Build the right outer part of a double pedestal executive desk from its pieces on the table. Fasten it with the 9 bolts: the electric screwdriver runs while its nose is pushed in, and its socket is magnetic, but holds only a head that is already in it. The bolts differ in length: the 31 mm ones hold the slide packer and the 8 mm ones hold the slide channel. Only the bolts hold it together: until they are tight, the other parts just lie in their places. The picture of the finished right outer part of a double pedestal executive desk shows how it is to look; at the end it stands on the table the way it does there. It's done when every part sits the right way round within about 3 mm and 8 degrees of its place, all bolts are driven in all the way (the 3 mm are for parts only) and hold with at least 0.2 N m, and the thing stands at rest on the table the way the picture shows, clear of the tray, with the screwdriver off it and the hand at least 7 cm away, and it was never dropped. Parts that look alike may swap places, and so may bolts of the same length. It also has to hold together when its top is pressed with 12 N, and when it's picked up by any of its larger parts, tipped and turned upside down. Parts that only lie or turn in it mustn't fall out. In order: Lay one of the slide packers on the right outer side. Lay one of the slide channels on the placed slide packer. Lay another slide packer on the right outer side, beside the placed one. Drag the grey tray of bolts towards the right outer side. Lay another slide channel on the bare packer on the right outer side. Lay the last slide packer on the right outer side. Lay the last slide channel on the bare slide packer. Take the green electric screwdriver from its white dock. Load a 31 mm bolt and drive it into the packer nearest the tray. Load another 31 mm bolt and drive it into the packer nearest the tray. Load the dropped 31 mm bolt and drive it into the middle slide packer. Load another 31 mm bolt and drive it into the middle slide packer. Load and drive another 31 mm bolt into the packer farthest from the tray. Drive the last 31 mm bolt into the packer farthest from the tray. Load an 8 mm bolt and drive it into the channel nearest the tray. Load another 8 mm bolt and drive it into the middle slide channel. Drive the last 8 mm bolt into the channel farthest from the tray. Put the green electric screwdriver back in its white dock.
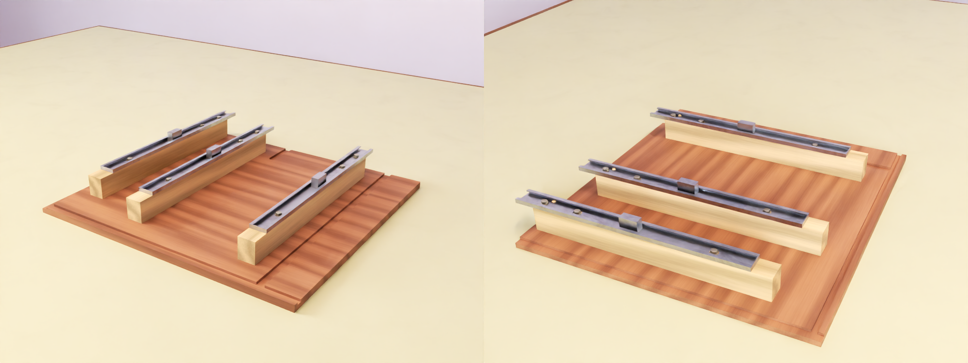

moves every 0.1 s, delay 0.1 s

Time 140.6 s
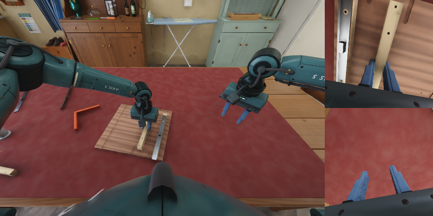C545 R565589329500600501424500565046e621529279 L481623342500600500402499520018e426528312 E500545

L499503501
hold
hold
hold
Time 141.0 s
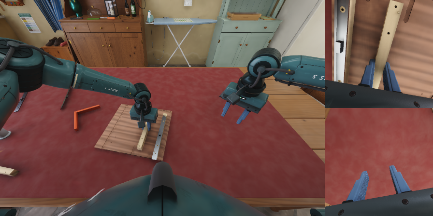C545 R565589329500600501424500565046e621529279 L481624342500600501402500520018e425528312 E500545

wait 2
L501500500
L501502500
L500504500
L499505500
L500505500
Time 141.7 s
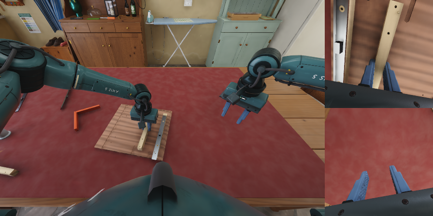C545 R565589329500600501424500565046e621529279 L481625343500600501402500520018e425529312 E500545

L500506500
hold
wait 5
L500505500500500500500
Le491517499
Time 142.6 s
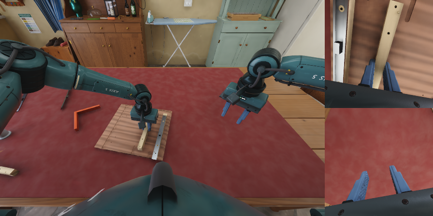C545 R565589329500600501424500565046e621529280 L481625343500600501402500520018e426529313 E500545

Re499496501 L500503500
L500501500500500500515
L500500500500500500513
hold
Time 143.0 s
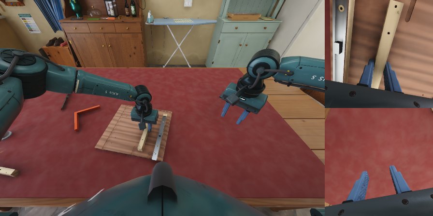C545 R565590329500600501424500565046e621529279 L481626343500600501402499520030e424533312 E500545

hold
hold
hold
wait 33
L500498500
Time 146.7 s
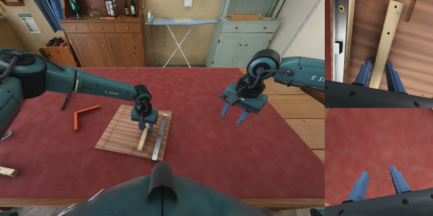C545 R565590329500600501424500565046e621529279 L481626343500600501402500520031e423533312 E500545

L500495500
L500488500500499500500
L499481500500498500500
L497474499500495500500
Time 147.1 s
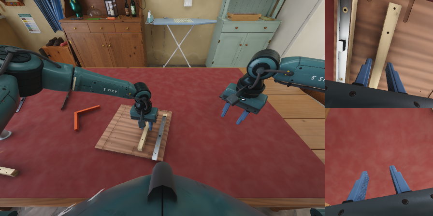C545 R565590329500600501424500565046e621529279 L481620343500600501402500518031e422530312 E500545

L494469498500492500500
L490465497499489500500
L485463495499486500500
L480464494499483500500
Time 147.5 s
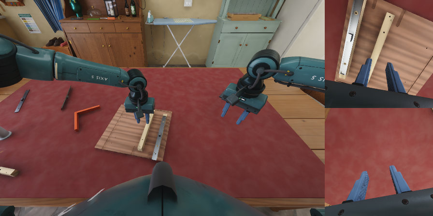C545 R565590329500600501424500565046e621529279 L476605341500600501400500502031e415521308 E500545

L476466494500482500500
L470472492500482500500
L466478490499482500500
L462484489499482500500e471490477
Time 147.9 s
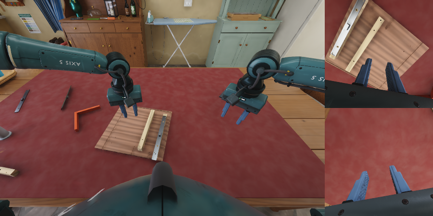C545 R565590329500600501424500565046e621529279 L463592337500600501403500474031e403514300 E500545

L461489489499482501500
L460494488499482501500
L459497487499483500500
L463500489500485500500
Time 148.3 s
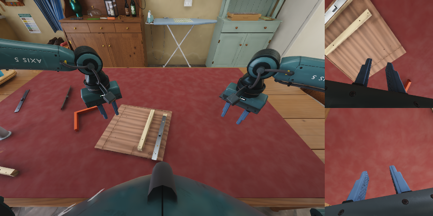C545 R565590329500600501424500565046e621529279 L446589332500600500414500449031e389513288 E500545

L469501491500487501500e477513479
L478502494499491501500
L487502496499494500500
L494501499
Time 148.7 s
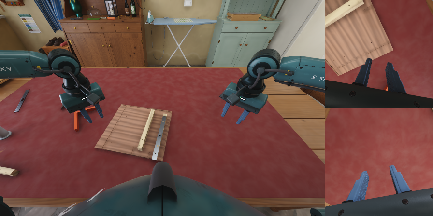C545 R565590329500600501424500565046e621529279 L436589329500600499423499436031e381517281 E500545

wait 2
L500500500
hold
B499499502
B497498507
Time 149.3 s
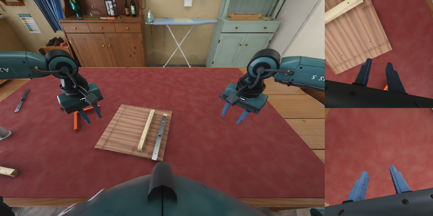C545 R565590329500600501424500565046e621529279 L435590329500600499423499436031e381517280 E500545

B494496514
B492493521
B489491528
B487489534
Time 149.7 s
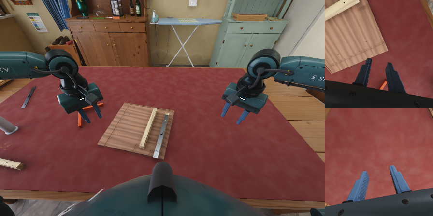C545 R565590329500600501424500565046e621529280 L435590329500600499423499436031e381517278 E500545

B485487540
B483484546
B480483551
B478481556
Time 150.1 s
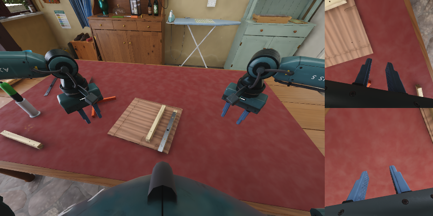C545 R565590329500600501424500565046e621529281 L435590329500600499423499436031e381517276 E500545

B477479561
B476478565
B474477569
B472475573
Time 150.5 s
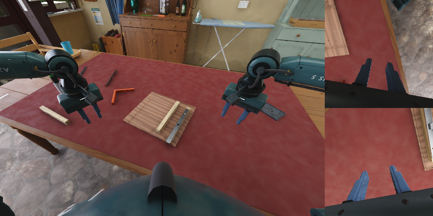C545 R565590329500600501424500565046e621529281 L435590329500600499423499436031e381517275 E500545

B472474576
B471473578
B470472580
B470472582
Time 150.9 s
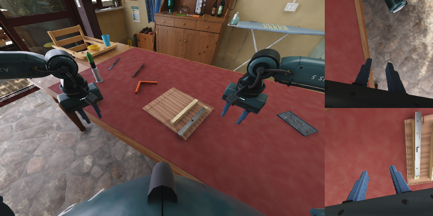C545 R565590329500600501424500565046e621529281 L435590329500600499423499436031e381517275 E500545

B470472583
B469471583
B469471582
B470472581
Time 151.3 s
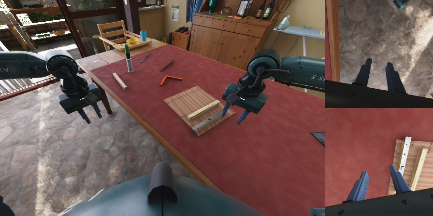C545 R565590329501600501424500565046e621529281 L435590329500600499423499436031e381517275 E500545

B470473580
B471473579
B472474576
B473475573
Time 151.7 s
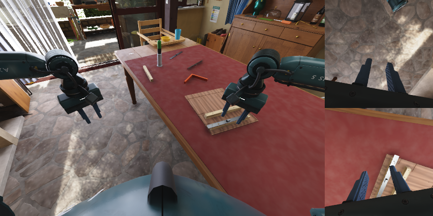C545 R565590329501600501424500565046e621529281 L435590329500600500423500436031e381517275 E500545

B473476570
B475478566
B477479562
B479481557
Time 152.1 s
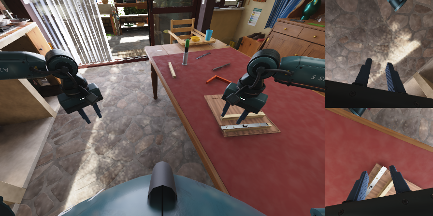C545 R565590329500600501424500565046e621529281 L435589329500600500423500436031e381517277 E500545

B480483552
B482485546
B484486541
B487488535
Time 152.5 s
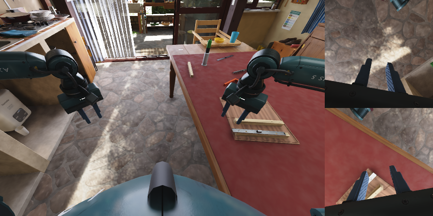C545 R565590329501600501424500565046e621529281 L435589329500600500423499436031e381517278 E500545

B489491528
B491493521
B494495515
B497497509
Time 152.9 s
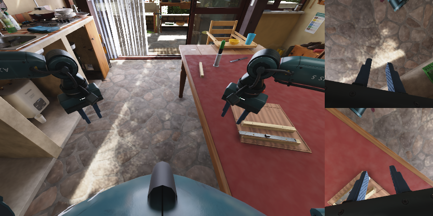C545 R565590329501600501424500565046e621529280 L435589329500600499423499436031e381517280 E500545

hold
hold
hold
hold
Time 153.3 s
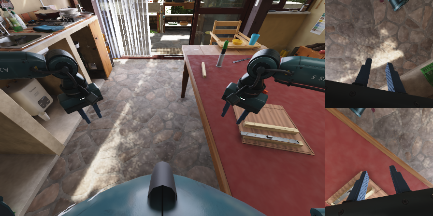C545 R565590329500600501424500565046e621529279 L435590329500600499423499436031e381517280 E500545

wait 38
R502500499500501500500
R505501496500503500500
R510502490500507500500
R517503483500512500500
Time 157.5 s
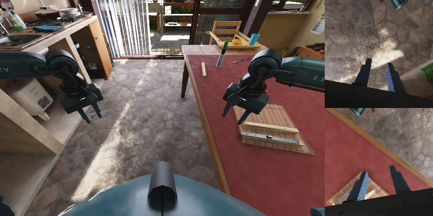C545 R566590328500600501426500567046e623529277 L435590329500600499423499436031e381517280 E500545

R524504478500517500503
R530505473500521500500
R533505470500523500519
R533504469500524500500
